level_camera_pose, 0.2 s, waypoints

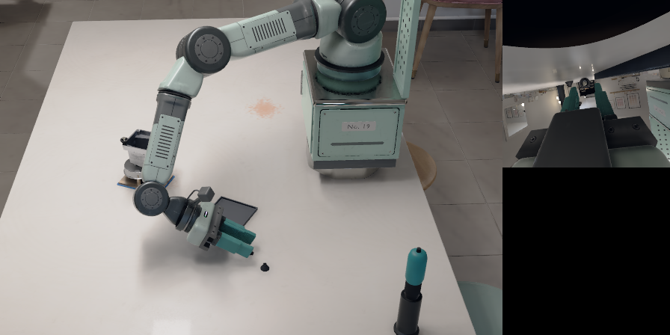R -16 1062 1235, 89 45 -12, 13 0 99, 32. Camera 1091, 0 57 82, 100 1 0
R496765559589545488513500599032

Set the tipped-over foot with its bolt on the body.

R496766559589545489512500599032
